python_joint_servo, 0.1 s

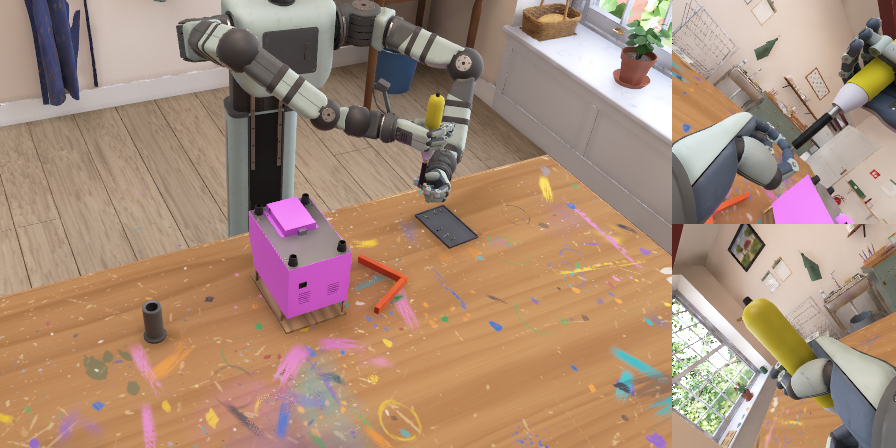R joints 114 0 46 82 -25 27 35, 588 205 386, 2 100 3, 100 -1 -2, 0, tips 11 46 97, 18 40 104, 3 36 102, -10 36 100. L joints 86 45 37 88 -66 5 5, 587 154 235, 24 -95 22, -97 -24 0, 0, tips 15 -34 90, 16 -44 91, 5 -38 53, -9 -36 47. Torso joints 723. Base. Camera 1753 -579 1218, -71 32 -63, 37 93 7
right.servo_j([1.997, 0.000, 0.805, 1.424, -0.431, 0.471, 0.618])
right.gripper.move(0.000)
right.move_thumb(0.011, 0.046, 0.097)
right.move_index(0.018, 0.040, 0.104)
right.move_middle(0.003, 0.036, 0.102)
right.move_ring(-0.010, 0.036, 0.100)
left.servo_j([1.505, 0.785, 0.643, 1.540, -1.152, 0.092, 0.087])
left.gripper.move(0.000)
left.move_thumb(0.015, -0.034, 0.090)
left.move_index(0.016, -0.044, 0.091)
left.move_middle(0.005, -0.038, 0.053)
left.move_ring(-0.009, -0.036, 0.047)
torso.move(0.723)
base.move(0.000, 0.000, 0.000)

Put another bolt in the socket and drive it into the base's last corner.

right.servo_j([2.005, 0.002, 0.807, 1.426, -0.421, 0.466, 0.622])
right.move_thumb(0.017, 0.064, 0.086)
right.move_index(0.015, 0.023, 0.094)
right.move_middle(0.005, 0.032, 0.100)
right.move_ring(-0.010, 0.035, 0.100)
left.servo_j([1.504, 0.785, 0.642, 1.540, -1.153, 0.092, 0.086])
left.move_thumb(0.015, -0.038, 0.089)
left.move_index(0.017, -0.039, 0.087)
left.move_middle(0.005, -0.037, 0.053)
left.move_ring(-0.009, -0.035, 0.047)
